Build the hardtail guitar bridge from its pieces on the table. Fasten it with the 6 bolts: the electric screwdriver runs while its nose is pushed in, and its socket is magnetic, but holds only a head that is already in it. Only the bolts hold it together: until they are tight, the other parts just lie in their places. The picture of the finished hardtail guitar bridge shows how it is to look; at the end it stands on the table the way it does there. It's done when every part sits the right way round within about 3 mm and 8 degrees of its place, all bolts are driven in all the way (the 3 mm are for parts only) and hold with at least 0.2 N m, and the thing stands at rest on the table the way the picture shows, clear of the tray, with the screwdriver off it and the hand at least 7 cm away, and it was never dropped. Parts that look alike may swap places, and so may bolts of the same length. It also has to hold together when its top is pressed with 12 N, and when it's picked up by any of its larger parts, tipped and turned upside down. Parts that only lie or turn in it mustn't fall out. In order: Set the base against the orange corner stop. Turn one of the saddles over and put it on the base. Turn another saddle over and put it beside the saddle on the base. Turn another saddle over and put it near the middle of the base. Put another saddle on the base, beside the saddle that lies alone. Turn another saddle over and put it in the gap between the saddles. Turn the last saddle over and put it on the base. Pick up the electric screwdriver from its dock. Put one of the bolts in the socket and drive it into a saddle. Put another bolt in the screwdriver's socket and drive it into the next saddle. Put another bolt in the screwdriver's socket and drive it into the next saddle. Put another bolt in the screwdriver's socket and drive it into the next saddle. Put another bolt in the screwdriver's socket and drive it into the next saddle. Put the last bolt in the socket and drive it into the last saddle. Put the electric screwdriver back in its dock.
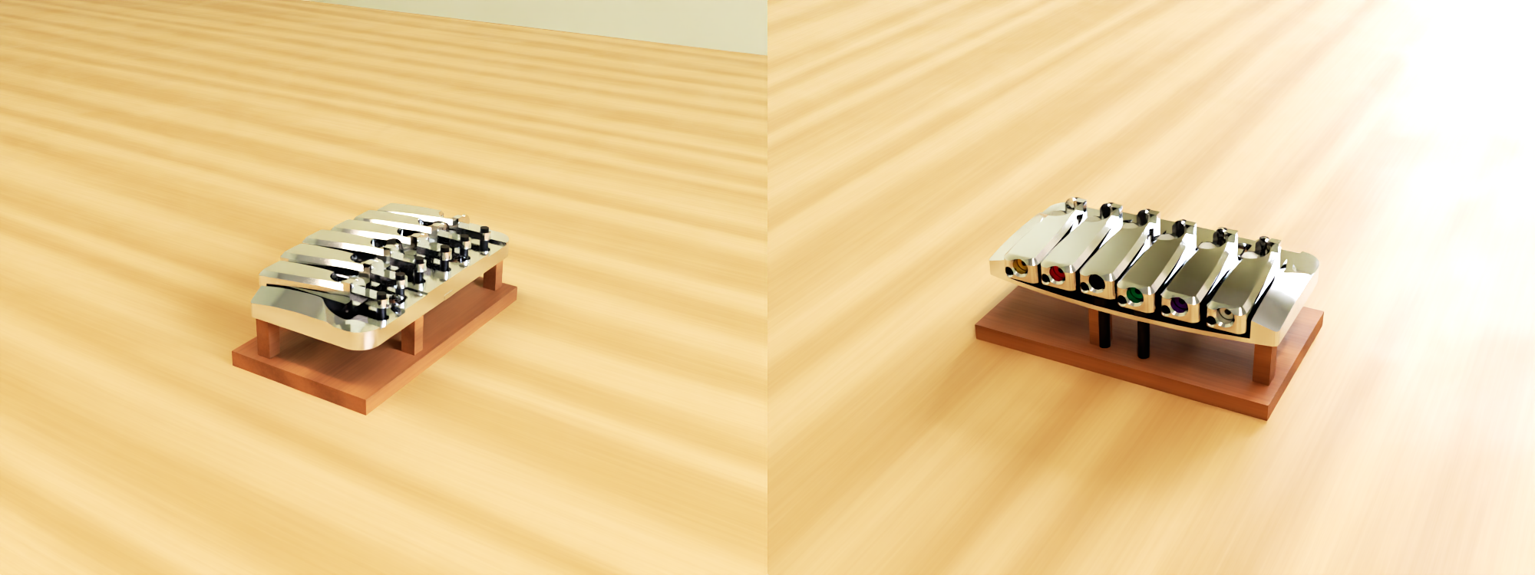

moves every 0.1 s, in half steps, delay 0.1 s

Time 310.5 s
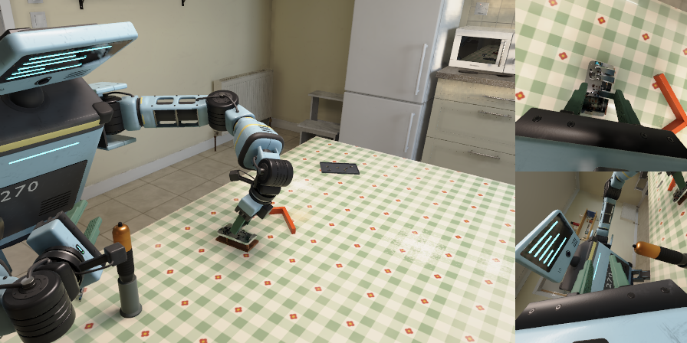C524 R428595405492494599547588509030e357606367 L490658496459588523551501586049e476589548

L500506500
L500506500
L500506500
L500506500
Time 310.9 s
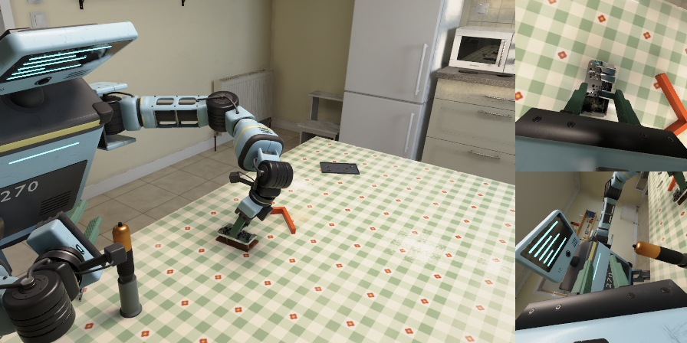C524 R428595405492494599547588509030e357606367 L490659496459588523551501586049e476590548

L500504500
L500504500
L500504500
L500504500
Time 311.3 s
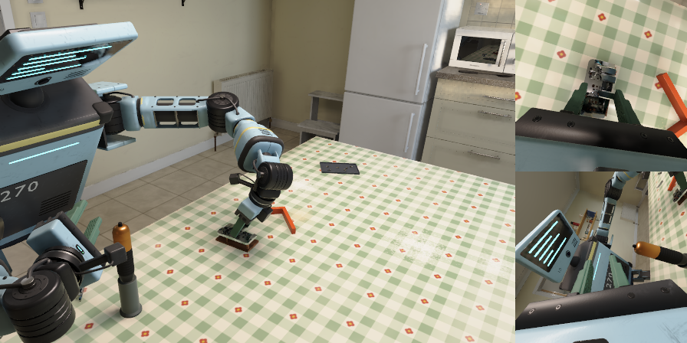C524 R428595405492494599547588509030e357606367 L490660496459588523551501586049e476590548

L500504500
L500506500
L500500500
hold
hold
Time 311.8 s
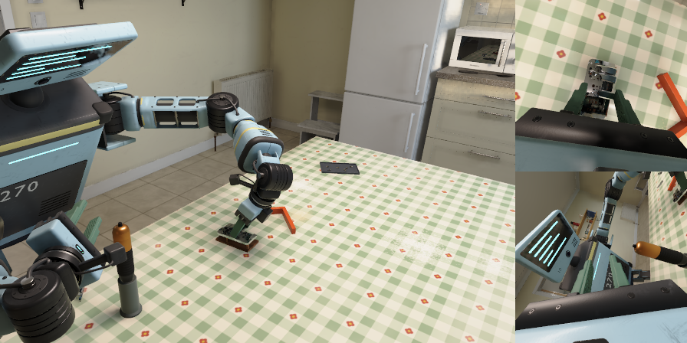C524 R428595405492494599547588509030e357606367 L490660496459588523551501586049e476590547

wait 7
L500498500
hold
L498498498
hold
L498500498
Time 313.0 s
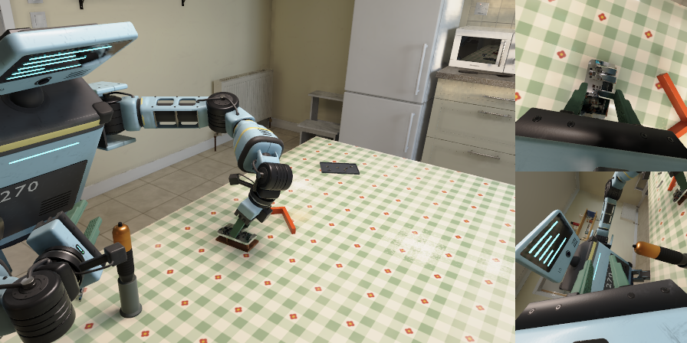C524 R428595405492494599547588509030e357606367 L489660496459588523551501586049e476590548

L498500498
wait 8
L498500498
hold
L498502498
